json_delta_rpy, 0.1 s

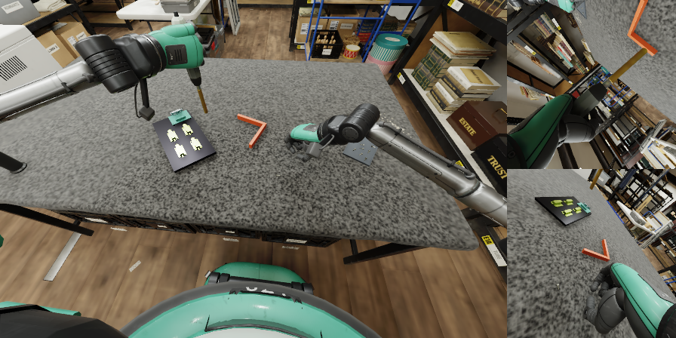R 487 -83 72, -1 1 -100, 72 70 0, 2, tips 18 34 106, 18 60 108, 6 43 74, -10 41 66, -21 40 59. L 608 221 325, 96 28 -8, -26 95 18, 0, tips 34 -64 103, 20 -39 66, 6 -37 67, -9 -33 63, -21 -31 62. Base. Camera 137 9 509, 55 7 -83, 10 -99 -1

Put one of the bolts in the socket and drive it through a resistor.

{"right": {"position": {"x": -2.9, "y": 2.5, "z": -3.6}, "rotation": {"roll": 1.4, "pitch": 0.7, "yaw": -3.3}}}
